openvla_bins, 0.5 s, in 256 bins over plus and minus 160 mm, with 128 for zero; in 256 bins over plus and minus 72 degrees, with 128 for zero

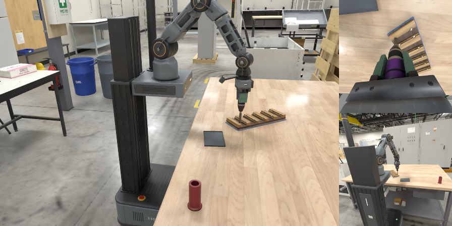R 357 -71 1333, 3 92 39, -2 -38 92, 36. Base. Camera 616, -3 -92 -38

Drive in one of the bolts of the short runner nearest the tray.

128 129 128 128 128 128 70 128 128 128
